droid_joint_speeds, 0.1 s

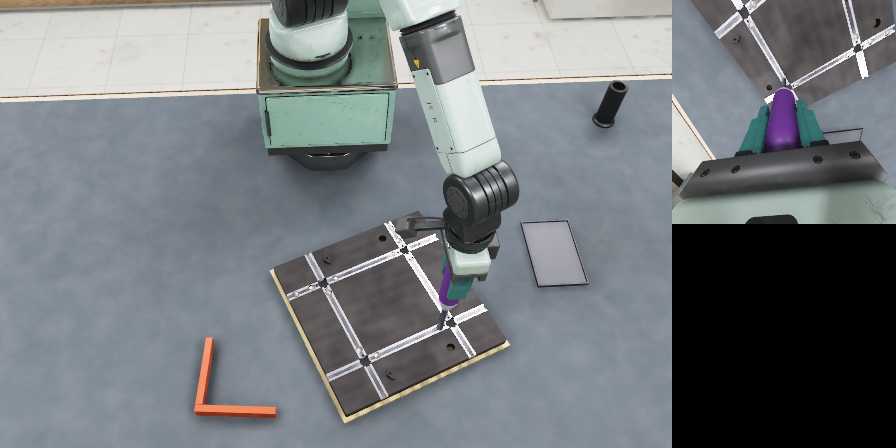R joints -20 44 5 94 -5 42 -64, 480 181 182, 0 0 -100, -100 -4 0, 34. Camera 1001 -31 1071, -58 3 -81, 5 100 0

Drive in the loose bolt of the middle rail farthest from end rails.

[0.00, 0.00, 0.00, 0.00, 0.00, 0.00, 0.00, 0.74]
